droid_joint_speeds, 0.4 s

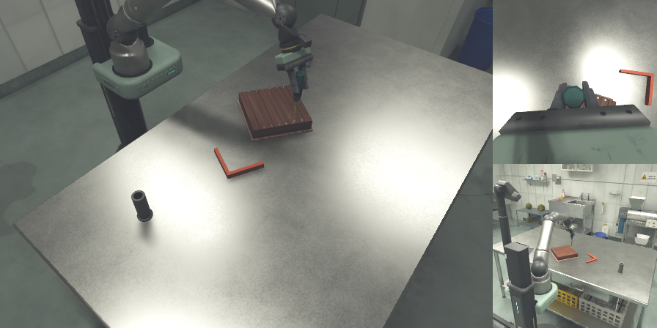R joints -24 44 -15 64 -6 48 33, 761 157 209, 47 -12 -87, -24 -97 0, 28. Torso joints 429. Base. Camera 1251 -703 933, -42 51 -75, 76 64 0

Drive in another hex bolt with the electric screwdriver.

[-0.01, 0.03, 0.00, 0.04, 0.00, -0.06, 0.02, 1.00, 0.000, 0.000, 0.000, 0.000]
